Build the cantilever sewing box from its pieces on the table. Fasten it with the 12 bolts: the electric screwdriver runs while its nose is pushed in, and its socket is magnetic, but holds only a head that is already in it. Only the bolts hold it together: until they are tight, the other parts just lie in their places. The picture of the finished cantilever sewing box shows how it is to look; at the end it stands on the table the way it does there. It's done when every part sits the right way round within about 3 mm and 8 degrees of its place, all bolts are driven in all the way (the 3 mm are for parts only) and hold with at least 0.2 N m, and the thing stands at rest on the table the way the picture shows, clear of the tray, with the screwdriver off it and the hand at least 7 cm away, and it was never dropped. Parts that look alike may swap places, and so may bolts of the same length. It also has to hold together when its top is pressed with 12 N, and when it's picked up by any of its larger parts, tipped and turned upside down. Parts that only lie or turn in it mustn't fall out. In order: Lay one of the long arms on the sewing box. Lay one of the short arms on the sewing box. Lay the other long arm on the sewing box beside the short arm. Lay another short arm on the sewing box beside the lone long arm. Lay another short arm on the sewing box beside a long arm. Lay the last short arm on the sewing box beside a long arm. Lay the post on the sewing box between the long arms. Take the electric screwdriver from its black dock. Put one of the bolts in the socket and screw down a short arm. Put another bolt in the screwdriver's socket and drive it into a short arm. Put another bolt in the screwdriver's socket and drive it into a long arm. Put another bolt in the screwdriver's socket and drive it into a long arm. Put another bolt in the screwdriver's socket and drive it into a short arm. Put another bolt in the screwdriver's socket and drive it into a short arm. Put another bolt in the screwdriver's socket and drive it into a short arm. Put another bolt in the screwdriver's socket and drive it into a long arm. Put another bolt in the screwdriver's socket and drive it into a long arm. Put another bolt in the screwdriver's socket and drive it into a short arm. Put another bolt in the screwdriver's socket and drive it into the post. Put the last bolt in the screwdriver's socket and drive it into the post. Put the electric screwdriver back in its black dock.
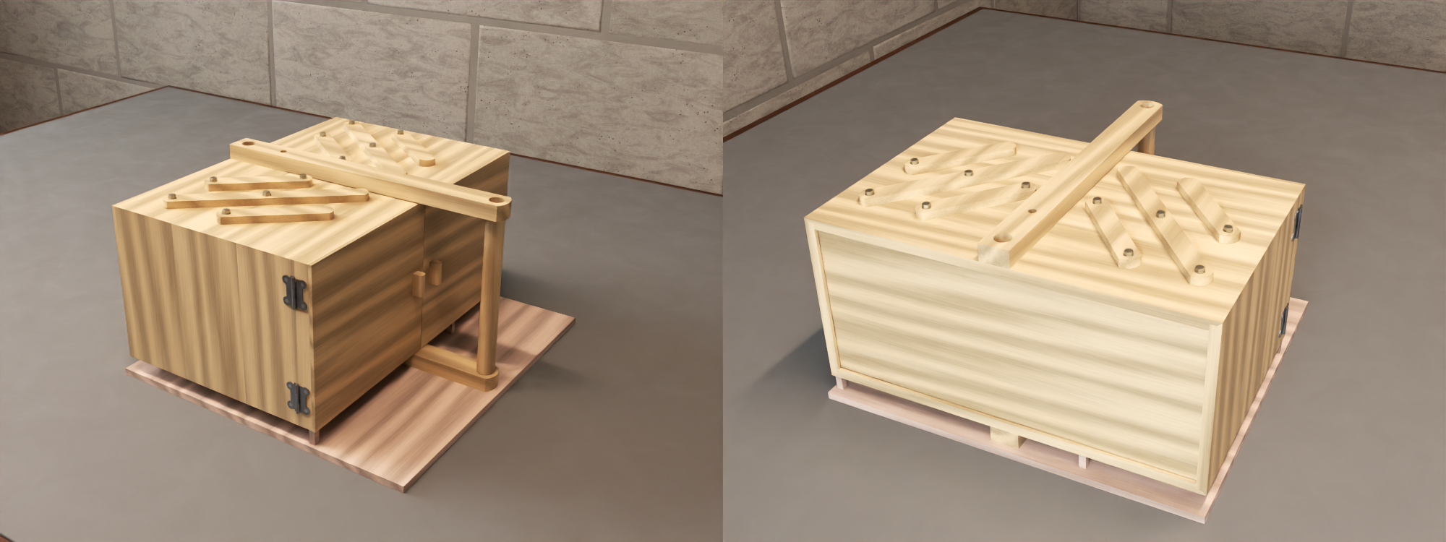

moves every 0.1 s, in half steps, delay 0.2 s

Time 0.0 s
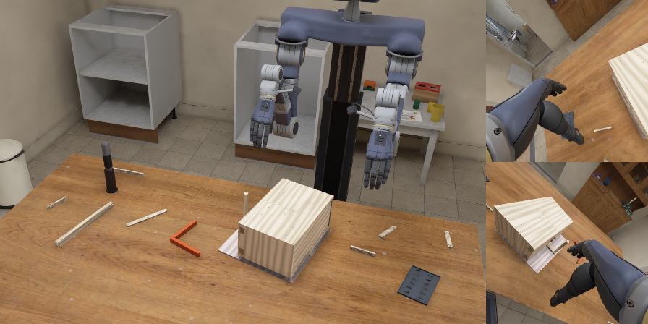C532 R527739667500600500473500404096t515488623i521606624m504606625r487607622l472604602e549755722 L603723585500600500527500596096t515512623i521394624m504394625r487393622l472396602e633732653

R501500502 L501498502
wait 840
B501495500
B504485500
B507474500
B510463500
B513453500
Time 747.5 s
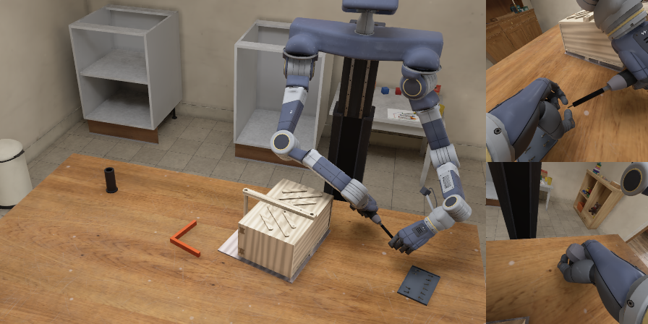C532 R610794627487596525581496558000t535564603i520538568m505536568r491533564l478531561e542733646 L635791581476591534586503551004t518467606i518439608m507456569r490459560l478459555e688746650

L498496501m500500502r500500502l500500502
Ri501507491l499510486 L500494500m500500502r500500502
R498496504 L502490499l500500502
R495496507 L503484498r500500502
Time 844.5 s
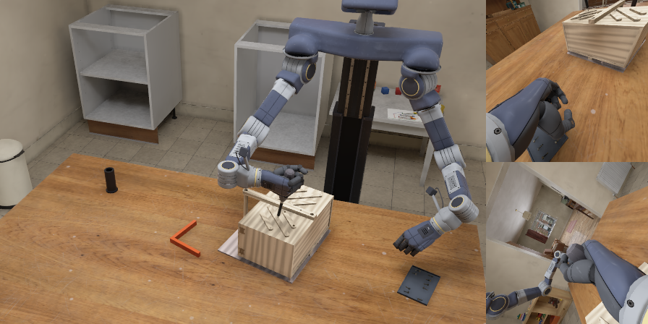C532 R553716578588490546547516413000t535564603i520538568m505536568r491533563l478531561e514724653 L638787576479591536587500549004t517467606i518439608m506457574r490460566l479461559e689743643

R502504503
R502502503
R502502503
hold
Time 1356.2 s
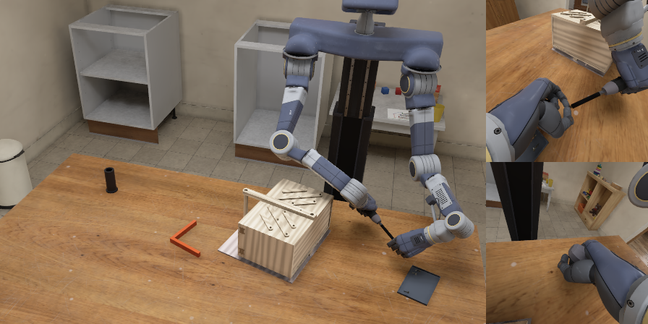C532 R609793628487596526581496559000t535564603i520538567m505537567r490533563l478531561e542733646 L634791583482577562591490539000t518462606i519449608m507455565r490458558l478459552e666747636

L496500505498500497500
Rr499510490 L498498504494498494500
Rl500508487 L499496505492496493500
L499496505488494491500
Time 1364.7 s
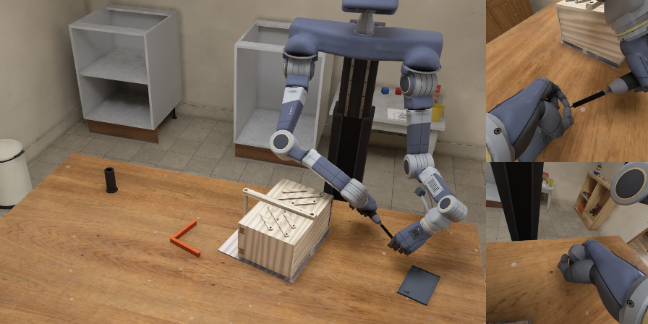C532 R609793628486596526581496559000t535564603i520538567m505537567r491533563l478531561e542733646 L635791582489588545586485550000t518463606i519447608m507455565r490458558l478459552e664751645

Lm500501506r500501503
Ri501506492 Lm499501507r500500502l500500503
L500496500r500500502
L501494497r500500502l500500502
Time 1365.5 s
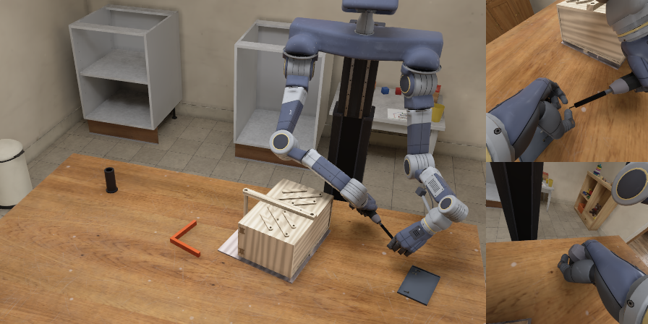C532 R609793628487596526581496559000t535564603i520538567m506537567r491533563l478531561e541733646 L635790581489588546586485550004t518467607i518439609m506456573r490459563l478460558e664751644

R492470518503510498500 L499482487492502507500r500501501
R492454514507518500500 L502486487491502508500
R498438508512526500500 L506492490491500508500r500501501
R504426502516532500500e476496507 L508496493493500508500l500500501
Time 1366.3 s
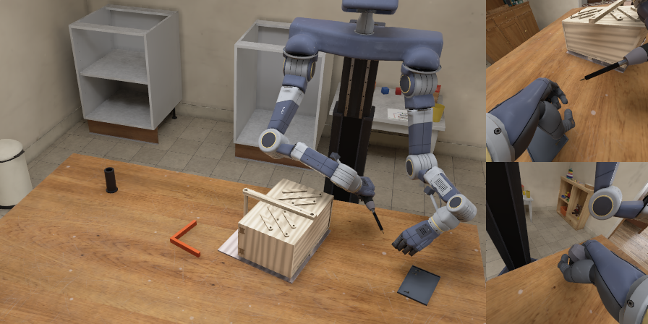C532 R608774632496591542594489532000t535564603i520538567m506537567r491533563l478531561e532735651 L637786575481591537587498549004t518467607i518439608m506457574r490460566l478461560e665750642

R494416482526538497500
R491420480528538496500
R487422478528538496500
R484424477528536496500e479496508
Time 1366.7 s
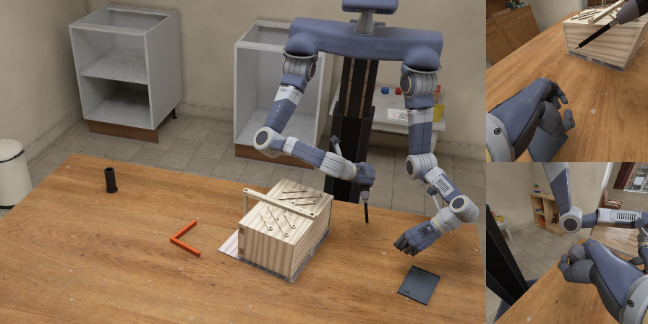C532 R609754629514580558599484499000t535564603i520538567m506537567r491533563l478531561e528734653 L638787576480591537587500549004t518467607i518439608m506457574r490460566l478461560e665750643

R479428475529536495500
R474432476530536492500
R469436474532534491500i501507493
R464438474532534491500
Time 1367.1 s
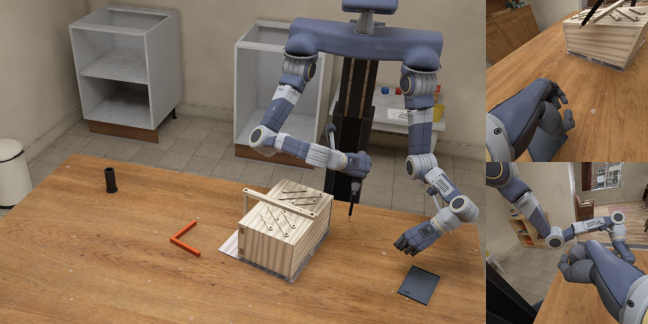C532 R606735622538562569592485463000t535564603i520538567m506537567r491533563l478531561e523735657 L638787576480591537587500549004t518467607i518439608m506457574r490460566l478461560e665750643

R459442477532532488500
R456448479532530488500e480504525
R452456481531530486500
R447460484531528486500
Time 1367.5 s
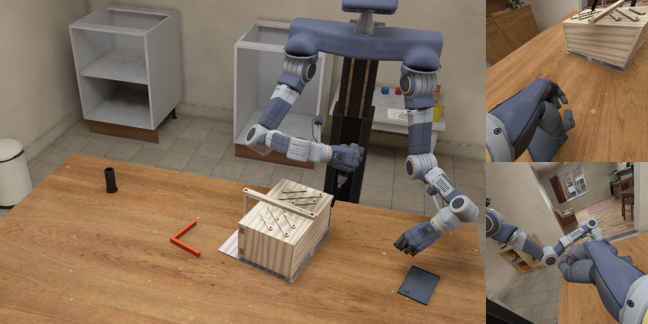C532 R599722617558542570580490441000t535564603i520538567m506537567r491533563l478531561e521736661 L638787576480591537587500549004t518467607i518439608m506457574r490460566l478461560e665750643

R442468488532526484500
R438474490534526483500
R436482493533524481500
R435490496529522483500e497516543
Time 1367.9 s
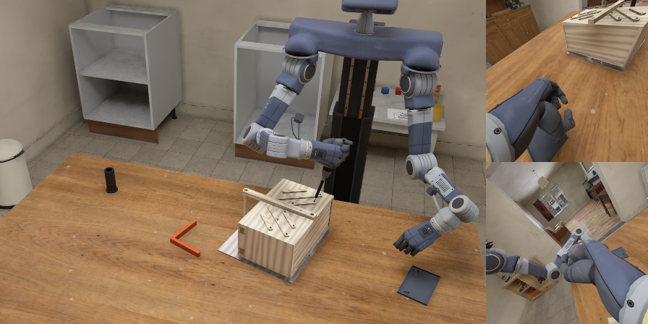C532 R588713612576517563564499423000t535564603i520538567m506537567r491533563l478531561e518739669 L638787576480591537587500549004t518467607i518439608m506457574r490460566l478461560e665750643

R447500501524518486500
R460508503519512489500i500506492
R474512503511508491500
R485512502507504496500
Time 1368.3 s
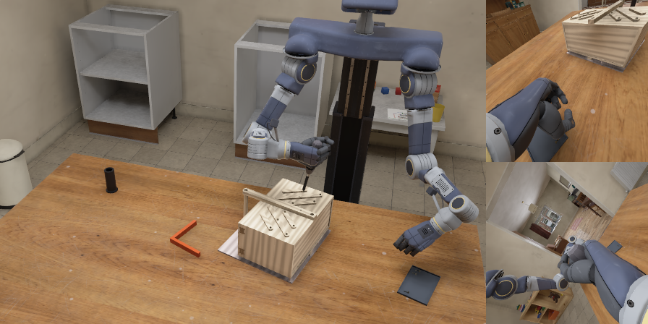C532 R574710610587490548549512414000t535564603i520538567m506537567r491533563l478531561e520745681 L638787576480591537587500549004t518467607i518439608m506457574r490460566l478461560e665750643

R495510503r498510490
R499508503
R501506502
R502504503499500503500
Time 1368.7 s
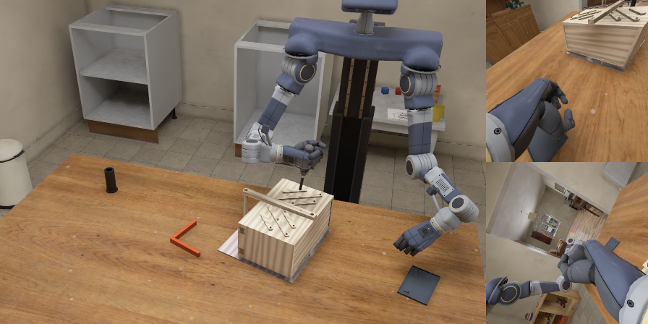C532 R571712610588484545547515413000t535564603i520538567m505537567r490533563l478531560e521746683 L638787576480591537587500549004t518467607i518439608m506457574r490460566l478461560e665750642

hold
R501500502
R501500502r499510490
hold
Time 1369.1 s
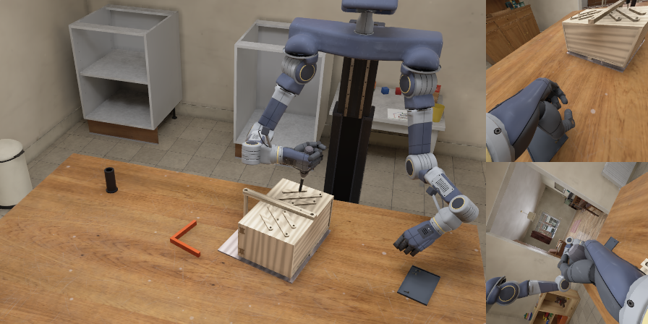C532 R571714610588485545547515413000t535564603i520538567m505537567r490533563l478531560e521746683 L638787576480591537587500549004t518467607i518439608m506457574r490460566l478461560e665750642

hold
hold
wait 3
Ri501507492
hold
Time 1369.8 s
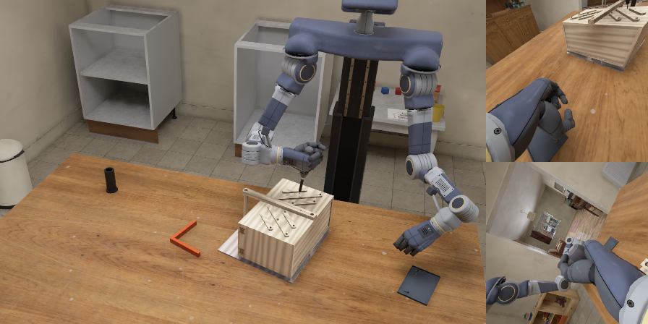C532 R571714610588485545547515413000t535564603i520538567m505537567r490533563l478531560e521746683 L638787576480591537587500549004t518467607i518439608m506457574r490460566l478461560e665750643

hold
hold
Rr499510491
hold
hold
hold
hold
Rl500509487
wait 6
Rm499507492
hold
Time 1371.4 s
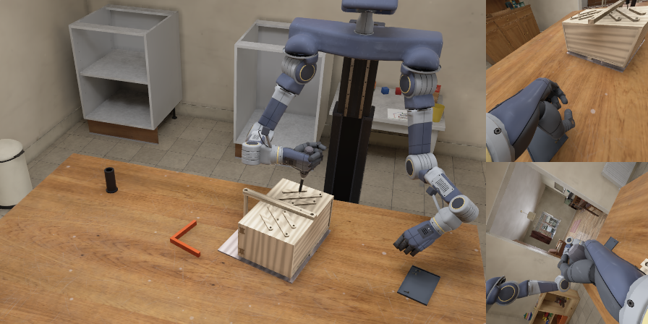C532 R571714610588485545547515413000t535564603i520538567m505537567r491533563l478531561e521746683 L638787576480591537587500549004t518467607i518439608m506457574r490460566l478461560e665750643

hold
hold
hold
Rm500507493
Rr500510490
hold
hold
Rr499510490
hold
Rm500507493
hold
hold
hold
Rr498510490
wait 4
Ri501507493
hold
hold
hold
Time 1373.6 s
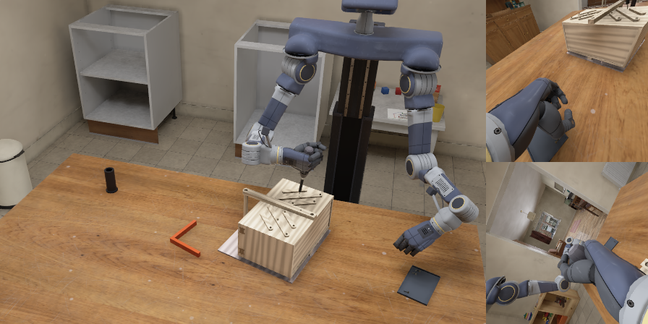C532 R571714610588485545547515413000t535564603i520539567m505537567r490533563l478531560e521746683 L638787576480591537587500549004t518467607i518439608m506457574r490460566l478461560e665750642

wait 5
Rr499510491
Ri501506492
hold
R501500502
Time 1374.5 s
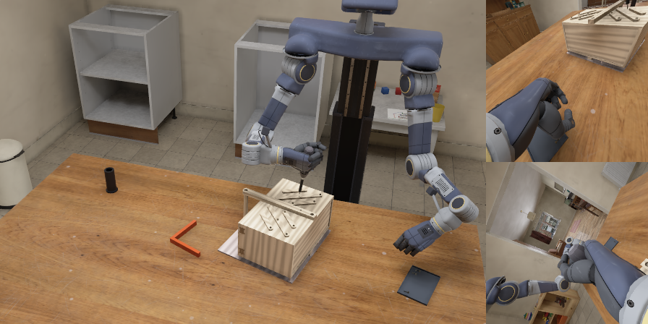C532 R571714610588485545547515413000t535564603i520538567m505537567r491533563l478531561e521746683 L638787576480591537587500549004t518467607i518439608m506457574r490460566l478461560e665750642

R502502503
R502506503499500503500m501507493
R500508504
R500508504
Rm500507493
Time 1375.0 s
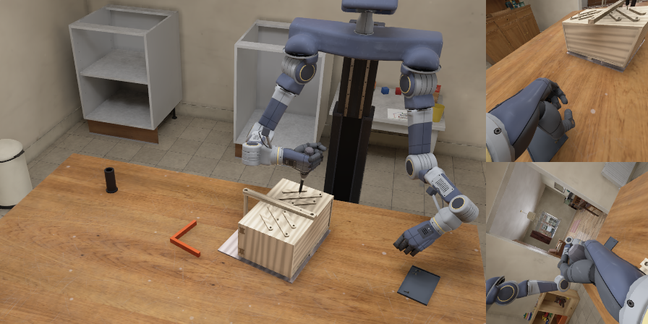C532 R571715610588485545547515413000t535564603i520538567m506537567r491533563l478531560e522746684 L638787576480591537587500549004t518467607i518439608m506457574r490460566l478461560e665750643

R501502502i500507492
R501502502
R501502502r499510490
R503502501m499507493
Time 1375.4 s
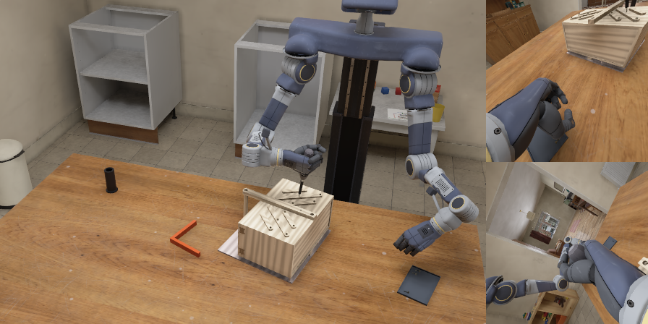C532 R571717610588485545547515413000t535564603i520538567m506537567r491533563l478531561e522747684 L638787576480591537587500549004t518467607i518439608m506457574r490460566l478461560e665750643

hold
R503500501
R501496502497500499500
R499496510493500500500
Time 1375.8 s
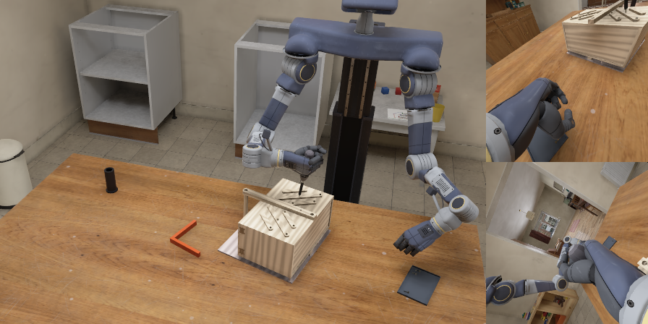C532 R571717610588486545547515413000t535564603i520538567m505537567r491533563l478531560e522747684 L638787576480591537587500549004t518467607i518439608m506457574r490460566l478461560e665750642

R498498520488500500500
R495498528483500498500
R496498533480498498500
R494500534480498498500
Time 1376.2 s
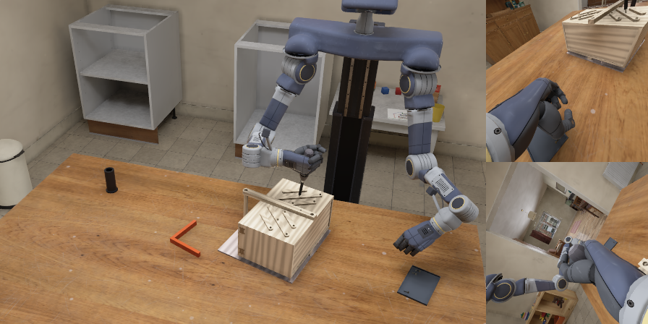C532 R571717612588487546547510412000t535564603i520538567m505537567r491533563l478531561e524748686 L638787576480591537587500549004t518467607i518439608m506457574r490460566l478461560e665750643

R493500532482498497500m500507493
R494498534480498498500
R496496533481498499500
R495496528484498500500
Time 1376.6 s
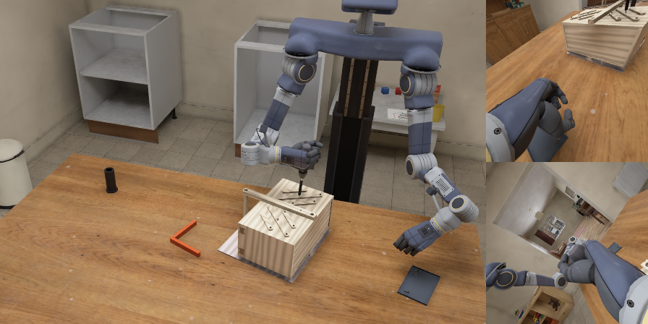C532 R569717619588492548547497412000t535564603i520538567m505537567r491533563l478531561e529750690 L638787576480591537587500549004t518467607i518439608m506457574r490460566l478461560e665750642

R496498521488500500500
hold
R500498504i501506492
hold
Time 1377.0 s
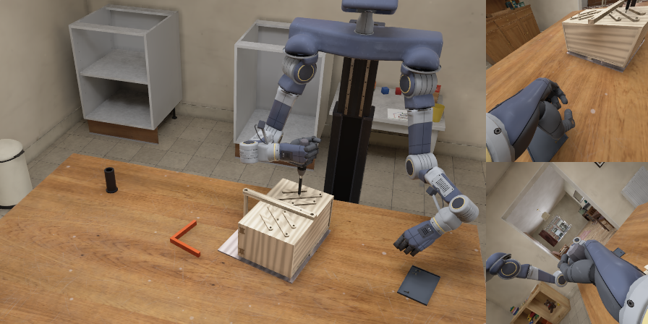C532 R569717624587495548547488413000t535564603i520538567m505537567r491533563l478531561e531752692 L638787576480591537587500549004t518467607i518439608m506457574r490460566l478461560e665750642

hold
hold
hold
hold
hold
hold
hold
hold
Ri501507493
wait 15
Ri500506492
hold
hold
hold
hold
R499500503m501507493
hold
R500502504l500509486
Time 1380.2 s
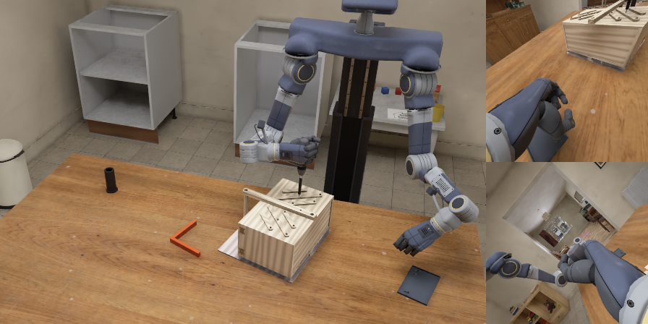C532 R569717624587495548547488413000t535564603i520538567m505537567r491533563l478531561e531752692 L638787576480591537587500549004t518467607i518439608m506457574r490460566l478461560e665750642

R500504504m500507493
Ri501507492
R502502503
R502504503
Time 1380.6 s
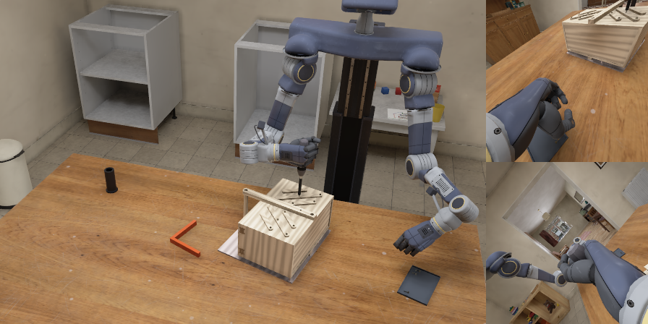C532 R569718625587495548547487413000t535564603i520538567m506537567r491533563l478531560e532752693 L638787576480591537587500549004t518467607i518439608m506457574r490460566l478461560e665750642

R502506503
R502508503m499507493r498510491
R502510503
R502508503
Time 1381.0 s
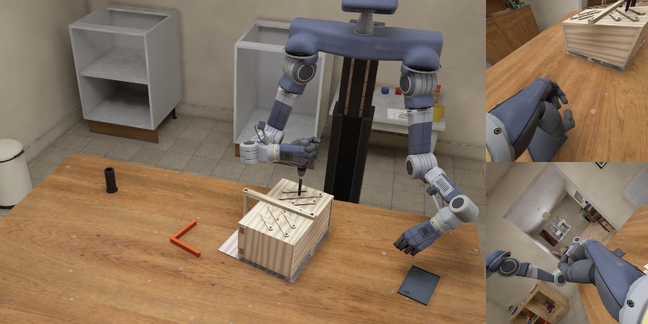C532 R569719625587496548548487413000t535564603i520538567m506537567r491533563l478531560e532752693 L638787576480591537587500549004t518467607i518439608m506457574r490460566l478461560e665750642

R501508502
hold
hold
R500506500
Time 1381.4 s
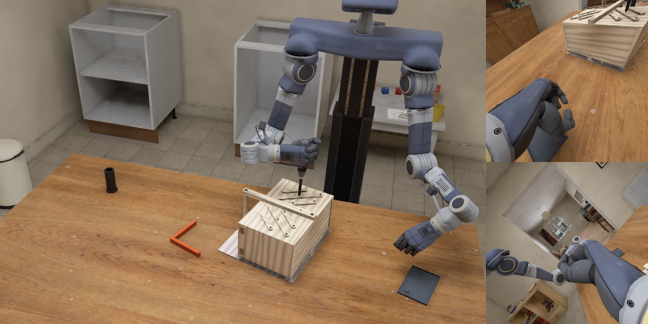C532 R569720625587497548548487413000t535564603i520538567m505537567r490533563l478531560e532752693 L638787576480591537587500549004t518467607i518439608m506457574r490460566l478461560e665750642

R500506500
Rl500509487
R498508501r499510490
hold
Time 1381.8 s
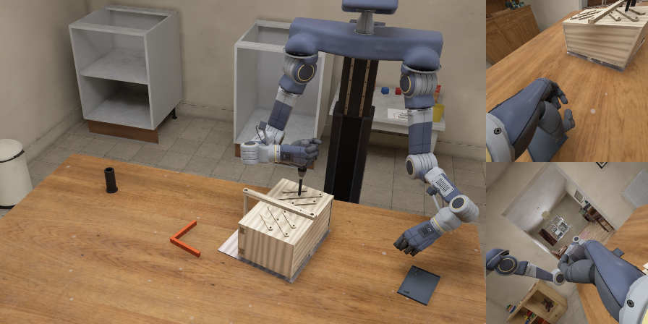C532 R570720625587498548548487413000t535564603i520538567m505537567r490533563l478531560e532752693 L638787576480591537587500549004t518467607i518439608m506457574r490460566l478461560e665750642

R500508500503500498500
Re498500504
hold
hold
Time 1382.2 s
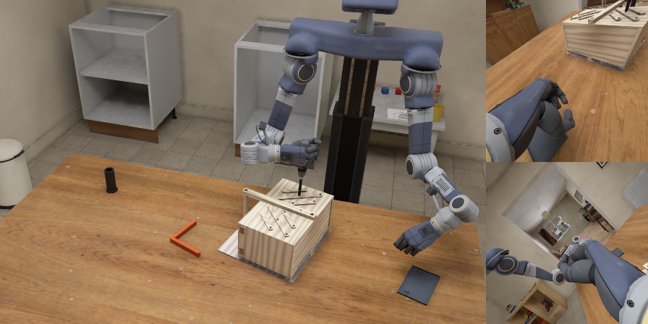C532 R570720625587498549548487413000t535564603i520538567m505537567r491533563l478531560e532752693 L638787576480591537587500549004t518467607i518439608m506457574r490460566l478461560e665750642

R498508501i501507493
hold
hold
R500508500
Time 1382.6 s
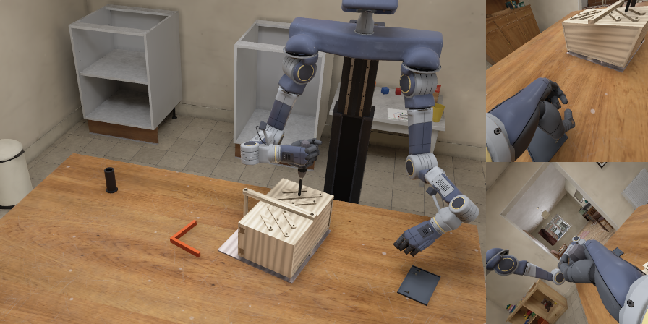C532 R570720625587498549548487413000t535564603i520538567m505537567r491533563l478531560e532752693 L638787576480591537587500549004t518467607i518439608m506457574r490460566l478461560e665750642

hold
hold
R498508501
Rm500507493
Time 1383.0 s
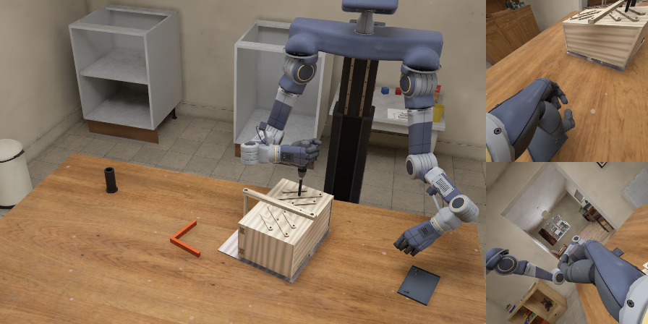C532 R570720625587498549548487413000t535564603i520539567m505537567r491533563l478531560e532752693 L638787576480591537587500549004t518467607i518439608m506457574r490460566l478461560e665750642

R500508500
hold
R498510501
hold
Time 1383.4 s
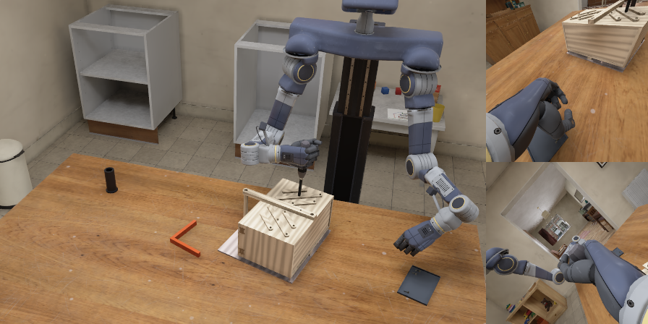C532 R570721625587498549548487413000t535564603i520539567m506537567r491533563l478531560e532752693 L638787576480591537587500549004t518467607i518439608m506457574r490460566l478461560e665750642

hold
hold
Ri500506492
hold
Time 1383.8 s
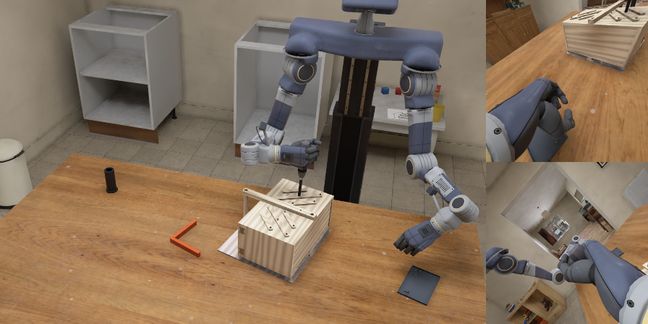C532 R570721626587499549548487413000t535564603i520539567m506537567r491533563l478531560e532752693 L638787576480591537587500549004t518467607i518439608m506457574r490460566l478461560e665750642

Rr499510491
hold
hold
hold
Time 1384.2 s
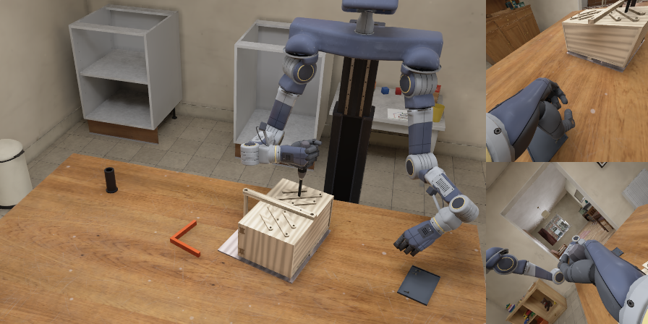C532 R570721626587498549548487413000t535564603i520538567m506537567r491533563l478531560e532752693 L638787576480591537587500549004t518467607i518439608m506457574r490460566l478461560e665750642

hold
hold
hold
hold
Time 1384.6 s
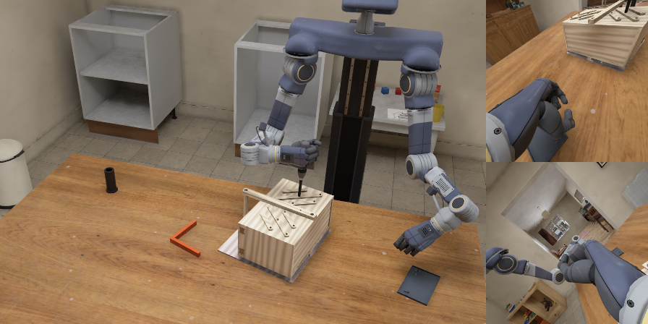C532 R570721626587498549548487413000t535564603i520538567m506537567r491533563l478531560e532752693 L638787576480591537587500549004t518467607i518439608m506457574r490460566l478461560e665750642

hold
hold
hold
hold
hold
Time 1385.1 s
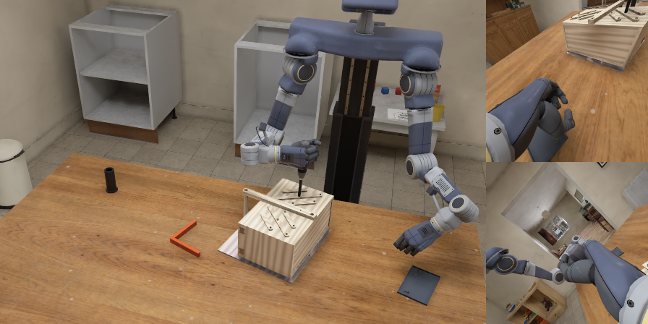C532 R570721626587498549548487413000t535564603i520538567m506537567r491533563l478531560e532752693 L638787576480591537587500549004t518467607i518439608m506457574r490460566l478461560e665750642

hold
Ri501507493
hold
hold
Rr498510490
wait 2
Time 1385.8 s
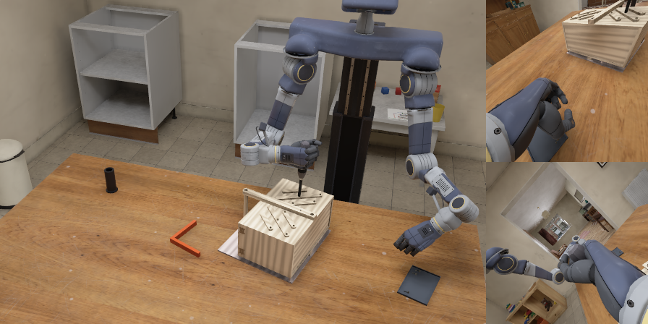C532 R570721626587498549548487413000t535564603i520538567m506537567r491533563l478531560e532752693 L638787576480591537587500549004t518467607i518439608m506457574r490460566l478461560e665750642

hold
hold
hold
hold
hold
hold
Ri500507492
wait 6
Rr499510490
hold
hold
hold
Rm499507493
hold
hold
hold
Ri501506492
hold
hold
hold
Rm500507493
Rr499510491
hold
hold
hold
Rl499509488
hold
hold
hold
hold
Rl500508487
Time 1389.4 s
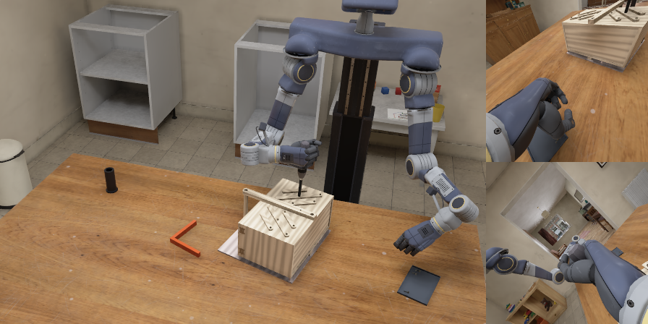C532 R570721626587498549548487413000t535564603i520539567m505537567r491533563l478531561e532752694 L638787576480591537587500549004t518467607i518439608m506457574r490460566l478461560e665750642

hold
hold
Rr498510490
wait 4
Ri500507493
Rr499510490
hold
hold
Rl500508486
hold
hold
Ri501506492
hold
hold
hold
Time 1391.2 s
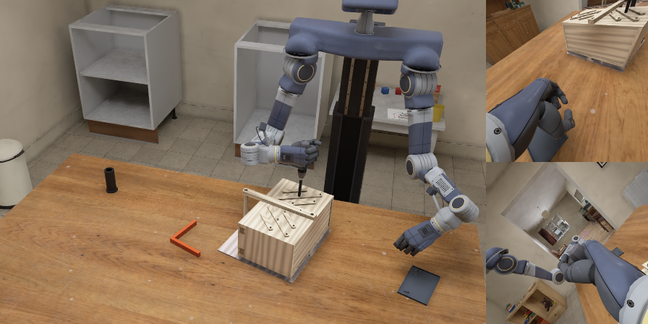C532 R570721626587498549548487413000t535564603i520538567m505537567r491533563l478531560e532752693 L638787576480591537587500549004t518467607i518439608m506457574r490460566l478461560e665750642

hold
hold
hold
hold
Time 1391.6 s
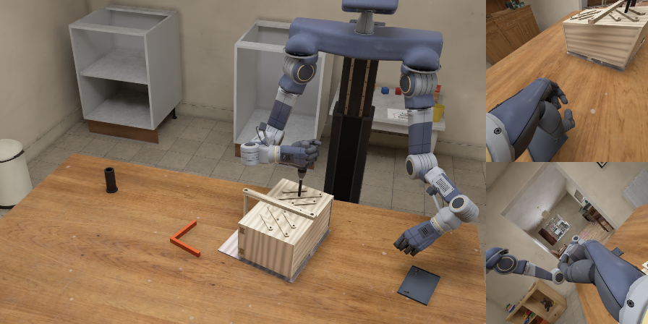C532 R570721626587498549548487413000t535564603i520538567m505537567r491533563l478531560e532752694 L638787576480591537587500549004t518467607i518439608m506457574r490460566l478461560e665750642

R500504500
R499502498
R497500499m500507492
R497496499l501509486
R496492500
R496490500
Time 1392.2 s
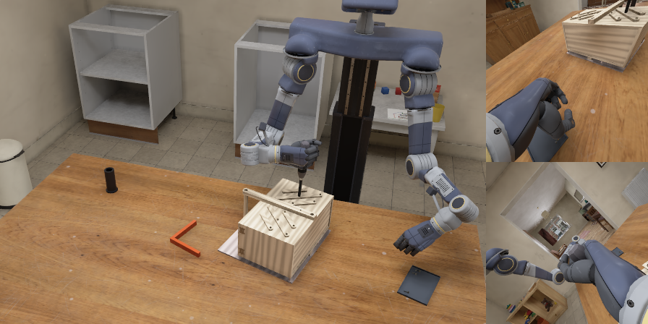C532 R569720625587498549548487413000t535564603i520538567m506537567r491533563l478531560e532752693 L638787576480591537587500549004t518467607i518439608m506457574r490460566l478461560e665750642

R496486500l501508487
R499478503m500507493
R503474505
R508472507496498505500l500508487
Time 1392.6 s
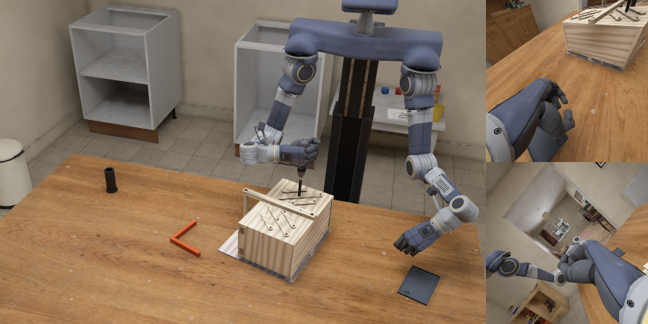C532 R569719624587495549548488413000t535564603i520538567m506537567r491533563l479531560e531752693 L638787576480591537587500549004t518467607i518439608m506457574r490460566l478461560e665750642

R518470508491494508500
R529472511485488511500
R541482515481484516500
R550490522477480520500
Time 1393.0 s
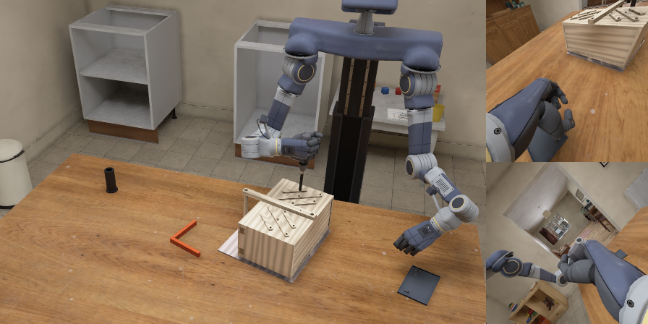C532 R571713626586499551550486415000t535564603i520538567m506537567r491533563l478531560e529751691 L638787576480591537587500549004t518467607i518439608m506457574r490460566l478461560e665750642

R552502525471476522500e472480468
R553514527467474524500
R553526527467474524500 L499500503
R552538530466472522500
